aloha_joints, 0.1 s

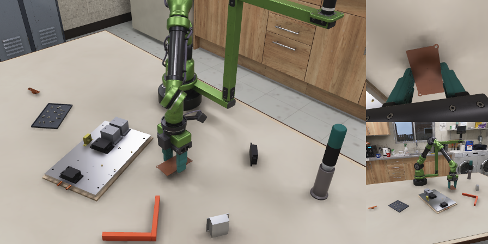R joints -51 30 -6 109 -8 48 31, 279 291 40, 0 0 -100, 2 100 0, 50. Camera 781 890 757, -54 -60 -59, -74 67 0
[-0.898, 0.518, -0.111, 1.902, -0.142, 0.846, 0.545, 0.53]

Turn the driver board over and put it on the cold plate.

[-0.889, 0.533, -0.151, 1.877, -0.117, 0.864, 0.632, 0.47]
